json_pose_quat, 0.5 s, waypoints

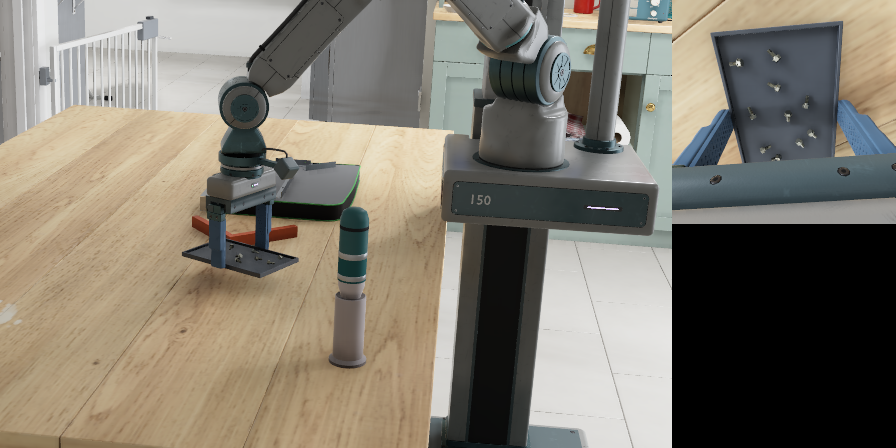R 392 -427 46, 0 0 -100, 89 -46 0, 96. Base. Camera 1964 -151 581, -95 -8 -29, -10 99 4
{"arm": {"position": [0.392, -0.427, 0.046], "rotation": [0.001, -0.855, -0.519, -0.002], "gripper": 0.096}, "base": [0.000, 0.000, 0.000]}

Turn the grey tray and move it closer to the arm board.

{"arm": {"position": [0.363, -0.395, 0.054], "rotation": [0.000, -0.966, -0.258, -0.003], "gripper": 0.080}}
